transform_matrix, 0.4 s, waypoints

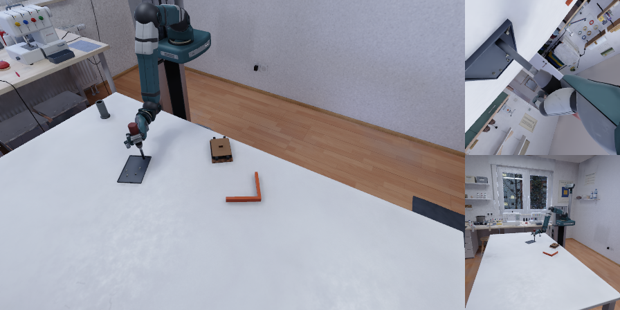R 246 -672 129, -32 -95 -3, 94 -32 9, 0, tips 35 65 103, 20 39 66, 5 39 65. Base. Camera 942 -1101 780, -31 63 -71, 89 46 2
matrix: 0.098 0.942 -0.321 0.246 -0.005 -0.322 -0.947 -0.672 -0.995 0.094 -0.027 0.129; gripper: 0.000; thumb: 0.035 0.065 0.103; index: 0.020 0.039 0.066; middle: 0.005 0.039 0.065
base: 0.000 0.000 0.000

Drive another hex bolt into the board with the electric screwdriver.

matrix: 0.121 0.937 -0.327 0.242 0.059 -0.336 -0.940 -0.679 -0.991 0.095 -0.096 0.138; thumb: 0.034 0.066 0.102; index: 0.022 0.047 0.057; middle: 0.006 0.048 0.058
